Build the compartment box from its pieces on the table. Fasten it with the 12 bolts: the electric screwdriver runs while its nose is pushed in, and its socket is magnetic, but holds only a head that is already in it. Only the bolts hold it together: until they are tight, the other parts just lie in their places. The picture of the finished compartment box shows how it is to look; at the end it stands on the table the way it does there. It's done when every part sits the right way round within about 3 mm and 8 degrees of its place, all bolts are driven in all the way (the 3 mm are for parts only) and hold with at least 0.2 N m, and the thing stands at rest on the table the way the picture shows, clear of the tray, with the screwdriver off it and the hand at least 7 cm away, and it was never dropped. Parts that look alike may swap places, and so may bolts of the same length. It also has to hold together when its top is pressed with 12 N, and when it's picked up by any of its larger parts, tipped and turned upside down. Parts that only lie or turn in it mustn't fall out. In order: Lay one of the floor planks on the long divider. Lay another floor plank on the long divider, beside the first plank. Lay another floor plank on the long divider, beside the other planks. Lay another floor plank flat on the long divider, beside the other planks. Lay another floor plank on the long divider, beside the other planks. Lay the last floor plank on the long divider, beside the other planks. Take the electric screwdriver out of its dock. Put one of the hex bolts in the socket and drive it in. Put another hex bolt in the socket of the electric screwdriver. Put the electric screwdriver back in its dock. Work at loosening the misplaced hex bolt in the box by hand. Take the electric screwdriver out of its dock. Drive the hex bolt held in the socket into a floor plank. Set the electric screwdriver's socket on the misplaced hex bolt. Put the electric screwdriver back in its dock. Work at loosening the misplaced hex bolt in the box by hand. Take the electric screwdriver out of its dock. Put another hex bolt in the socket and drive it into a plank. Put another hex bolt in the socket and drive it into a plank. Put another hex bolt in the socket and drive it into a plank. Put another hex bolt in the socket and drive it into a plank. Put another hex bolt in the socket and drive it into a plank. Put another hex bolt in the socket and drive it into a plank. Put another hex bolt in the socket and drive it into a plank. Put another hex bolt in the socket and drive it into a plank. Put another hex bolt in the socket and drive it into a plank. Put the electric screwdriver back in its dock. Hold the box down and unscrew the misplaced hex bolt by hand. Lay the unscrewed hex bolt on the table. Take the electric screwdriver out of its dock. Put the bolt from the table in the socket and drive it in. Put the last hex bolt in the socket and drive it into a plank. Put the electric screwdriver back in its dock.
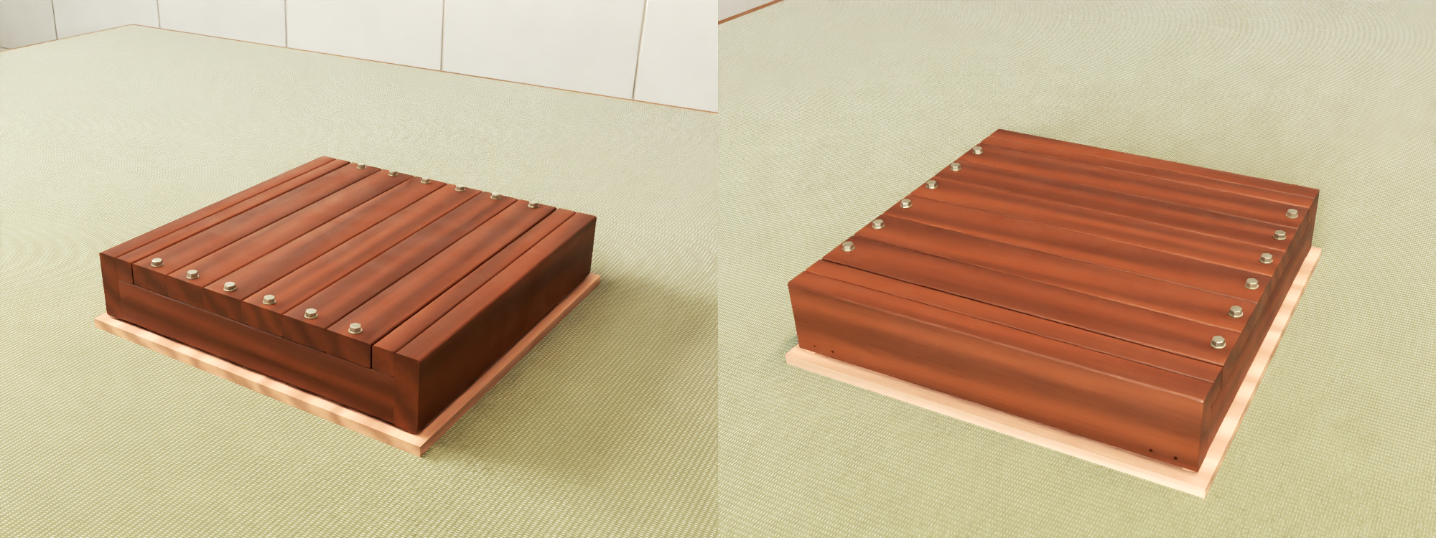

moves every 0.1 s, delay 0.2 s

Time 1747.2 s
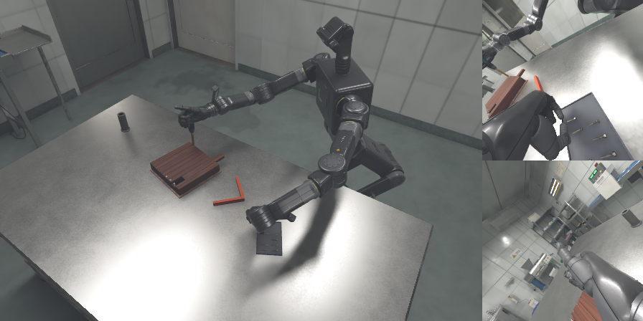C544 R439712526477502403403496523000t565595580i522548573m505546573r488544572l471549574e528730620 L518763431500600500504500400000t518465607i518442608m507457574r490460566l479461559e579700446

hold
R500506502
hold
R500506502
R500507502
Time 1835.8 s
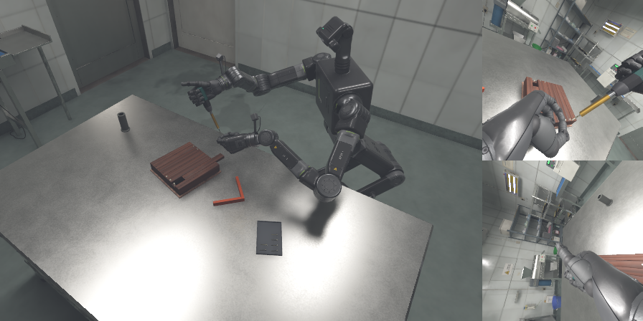C544 R451679525465487407413542527000t566595580i522546572m505544572r488542571l471546572e523717618 L479728523446535577580493560000t517460606i519447607m506456568r490458558l479459554e582733455

R499507496504496507500 L515503467488513502500m500500502l500500502
R500508494504495508500 L516503465487514502500
R500509494504495508500 L517504464487514502500m500500502l500500502
R500511495505495508500 L516506464487514502500m500500502
R500511496505495508500e500498506 L515506464487514502500
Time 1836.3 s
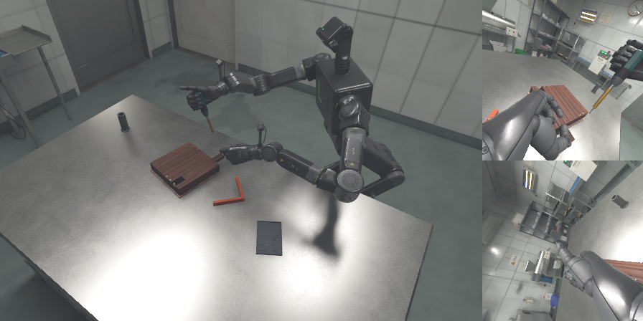C544 R451683522474489404407528522000t566595580i522546572m505544572r488542571l471546572e523718620 L487731506462550578591505541006t517468607i518438608m506456572r490460566l478461558e595716443

R501512496505494509500 L515505465487514502500m500500502l501500501
R501512495505494509500 L517505465486514502500
R502514495505495508500 L518505465486514502500
R501514496504496508500 L517505464487515502500
R501514498504496507500 L517504465487515502500
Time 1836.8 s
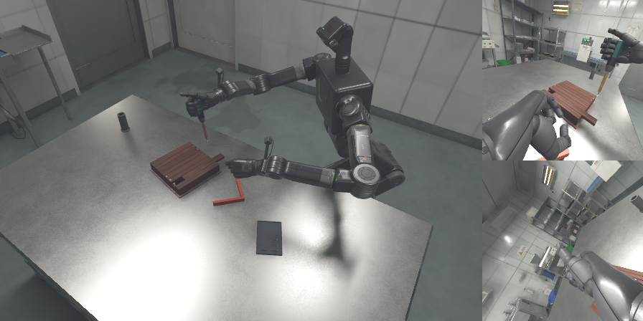C544 R451690519484493402402513515000t566595580i522546572m505544572r488542571l471546572e523718623 L494734489477565573597514518006t517468607i518438608m507456574r490460566l479461559e605706439

R501514498504496506500 L516504466487515503500
R502512499503496505500 L516504466487515503500
R502513499503497504500 L516505465486514502500
R502512499502498503500 L517505465486514502500
R501510500501499502500 L518505466486514502500
